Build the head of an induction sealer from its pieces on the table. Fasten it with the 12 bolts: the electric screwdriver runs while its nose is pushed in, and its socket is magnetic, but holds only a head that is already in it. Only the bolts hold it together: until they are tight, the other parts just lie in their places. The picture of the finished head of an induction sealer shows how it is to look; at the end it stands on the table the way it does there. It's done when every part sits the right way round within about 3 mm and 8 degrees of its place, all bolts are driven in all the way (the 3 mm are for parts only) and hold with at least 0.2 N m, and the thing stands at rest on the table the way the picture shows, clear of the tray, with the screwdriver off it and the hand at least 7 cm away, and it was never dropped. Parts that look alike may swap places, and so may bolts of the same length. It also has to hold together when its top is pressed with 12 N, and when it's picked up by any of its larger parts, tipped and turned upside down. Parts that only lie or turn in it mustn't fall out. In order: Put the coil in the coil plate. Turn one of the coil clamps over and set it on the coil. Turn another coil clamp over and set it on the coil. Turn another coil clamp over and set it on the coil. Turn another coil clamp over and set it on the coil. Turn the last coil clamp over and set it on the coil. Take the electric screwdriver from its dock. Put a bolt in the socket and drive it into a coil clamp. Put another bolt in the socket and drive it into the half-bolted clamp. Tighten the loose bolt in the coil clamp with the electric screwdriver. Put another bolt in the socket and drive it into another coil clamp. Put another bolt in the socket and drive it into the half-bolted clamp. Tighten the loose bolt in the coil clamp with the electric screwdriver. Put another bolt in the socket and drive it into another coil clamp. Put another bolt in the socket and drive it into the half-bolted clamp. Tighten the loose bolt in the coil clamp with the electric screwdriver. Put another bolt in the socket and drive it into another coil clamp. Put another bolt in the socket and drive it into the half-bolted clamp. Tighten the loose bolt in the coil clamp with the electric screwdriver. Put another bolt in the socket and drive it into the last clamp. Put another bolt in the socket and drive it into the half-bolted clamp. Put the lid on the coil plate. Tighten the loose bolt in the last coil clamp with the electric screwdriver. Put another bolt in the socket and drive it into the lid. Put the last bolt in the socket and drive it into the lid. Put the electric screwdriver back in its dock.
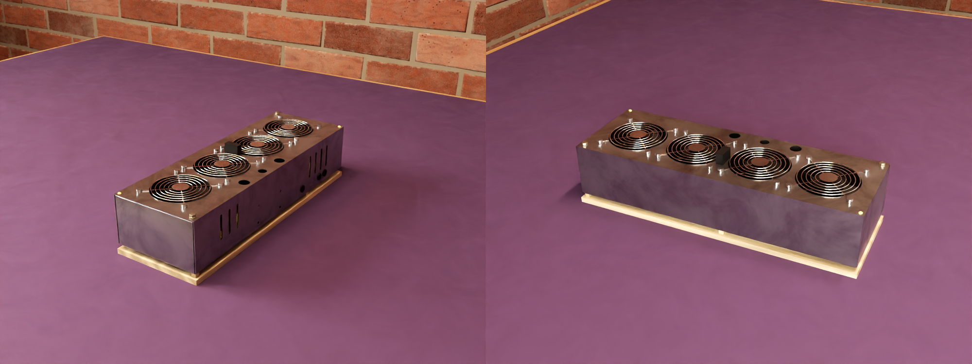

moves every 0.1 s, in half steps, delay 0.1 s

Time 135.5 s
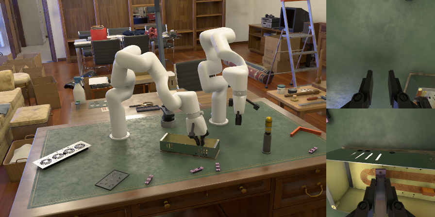C521 R541703631519598492409521536014e453585674 L596683654500600500470500405026e571578747

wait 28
R501508502498500501500
R500518504
R498522505498500501500
R498518501
R501512502
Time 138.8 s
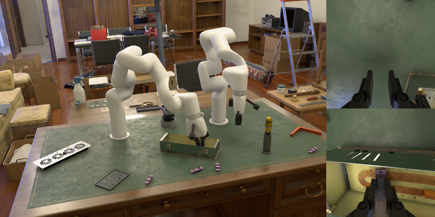C521 R541706632519598491409521536014e455586673 L596683654500600500470500405026e571578747

R501508502
R497504499
hold
hold
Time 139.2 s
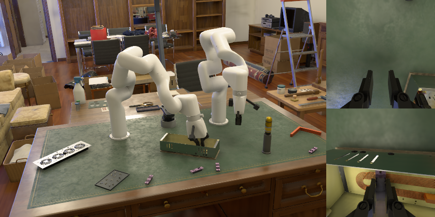C521 R541707632519598491409521536014e455587673 L596683654500600500470500405026e571578747

R499504498
R498504497
R497502495
R497502495
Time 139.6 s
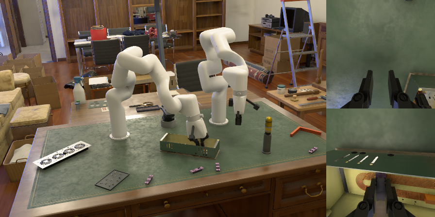C521 R540707631519598491409521536014e455587673 L596683654500600500470500405026e571578747

hold
hold
R501502502
R502502503
hold
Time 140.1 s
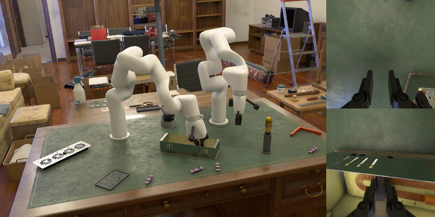C521 R540707631519598491409521536014e455587673 L596683654500600500470500405026e571578747

hold
hold
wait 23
R500502500498500501514
R500502500498500501505
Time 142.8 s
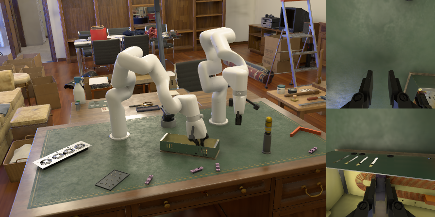C521 R540707631519598491409521536014e455587673 L596683654500600500470500405026e571578747

R500502500500500500500
hold
hold
hold
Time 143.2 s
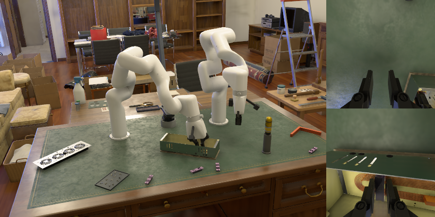C521 R540708631519598491409521536020e455587673 L596683654500600500470500405026e571578747

hold
R502494499
R502492499
R502488499
R500492500
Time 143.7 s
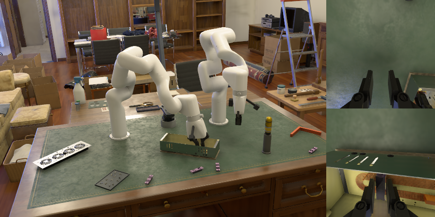C521 R541707631519598490409521536020e455587673 L596683654500600500470500405026e571578747

hold
hold
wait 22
R500498500
R498486501
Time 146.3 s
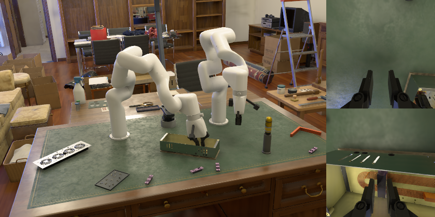C521 R541706631519598491409521536020e454586673 L596683654500600500470500405026e571578747

R498470501
R498444501 L494500490500506500500
R497422499 L486500476500514500500
R489408492500502500500 L473498456500526500500
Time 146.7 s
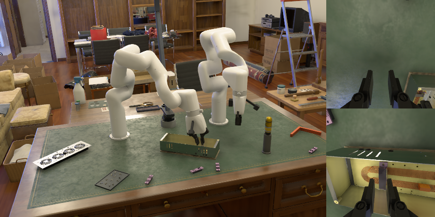C521 R540696632519598490409521536020e449583677 L595683652500600500466500406026e572577746

R472408483501508502500 L459500436500536500500
R446428466505514504500 L449500421500546500500
R428444449507520505500 L443500411500552500500
R412468437510524506500 L442496409500554500500
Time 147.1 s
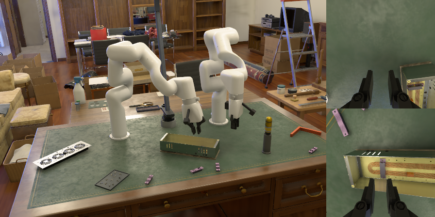C521 R531680625517598491412519544020e439578682 L586683637500600500440500420026e578575732

R405480437508524507500 L441496407500556500500
R404488435508524507500 L443498411498554501500
R407494437508526507500 L446500413498552501500
R406498438507526508500 L445502414498554501500
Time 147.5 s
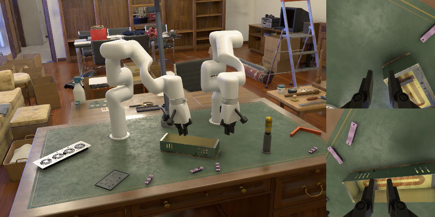C521 R512677612512599494421513560020e434577683 L574682618500600500414500450026e583578715

R408498442507524508500 L448502412497554499500
R406496438507526508500 L445512411500554500500
R403496438507526508500 L441522416500552500500
R408500442505524509500 L449540426500546500500
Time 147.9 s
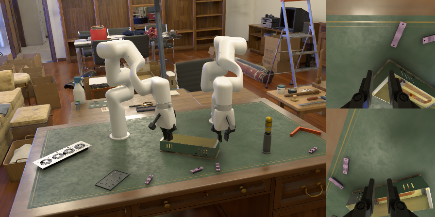C521 R493677600506600497432506573020e431577682 L564685601500600500401500485026e586585697

R407504440505526509500 L453556432498542501500
R418512448504524507500 L470568450498530501500
R434518457503518505500 L483564470497518499500
R458522471502510503500 L492548486
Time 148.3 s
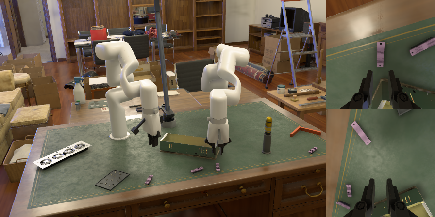C521 R476679589501600499445501583020e431578678 L556697590500600500400500508026e586594683

R475524484501506502500 L500534496
R494516497 L503516498
L503508501500500500500
hold
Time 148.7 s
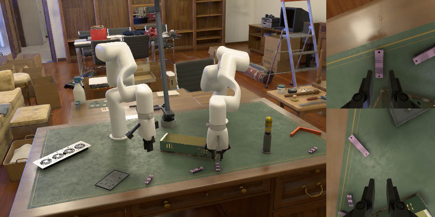C521 R473682587501600500447500585020e432578676 L556701589500600500400500509026e586596681

hold
L500498500
hold
R500500500
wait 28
L502510499
L502522499e508510491
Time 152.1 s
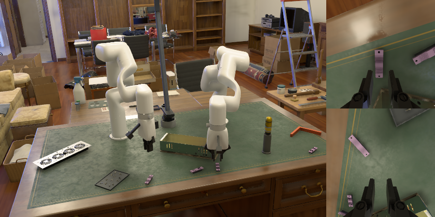C521 R473682587501600500447501585020e432578676 L556701589500600500400500509026e586596681

L503538501
L503542501
L500540500
L500528500
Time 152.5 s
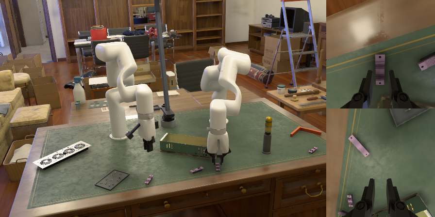C521 R473682587501600500447501585020e432578676 L557709589500600500400500509026e587600678

L500514500
L500506500
hold
hold
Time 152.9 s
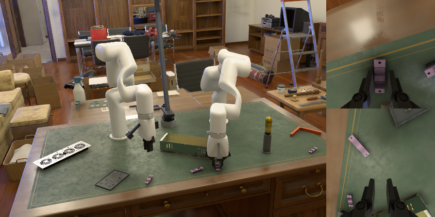C521 R473682587501600500447501585020e432578676 L557712589500600500400500509026e587600677

L500498500498500501474
hold
L500500500500500500500
hold
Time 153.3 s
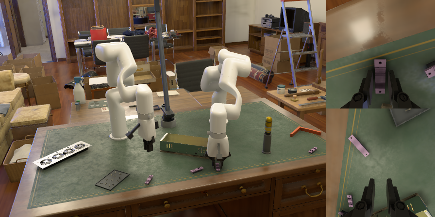C521 R473682587501600500447501585020e432578676 L557712589500600499400500509021e587600678

hold
hold
hold
hold
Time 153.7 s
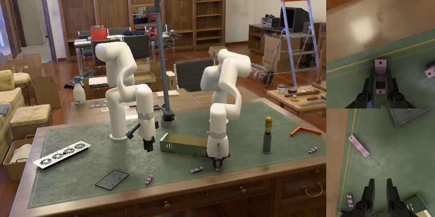C521 R473682587501600500447501585020e432578676 L557712589500600500400500509016e587600678

hold
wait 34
R502490499 L498490501499500503500
R504474500501498497500 L496476500498498505500
R513454499503492485500 L486452499496490521500
